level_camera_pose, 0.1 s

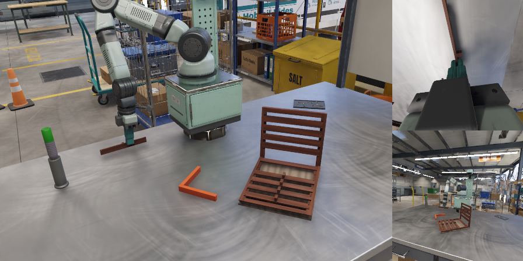R -304 623 1196, -5 100 -3, -49 0 87, 4. Camera 656, -3 44 90, 100 6 0
R424656549495600497451500587004

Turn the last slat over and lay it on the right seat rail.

hold
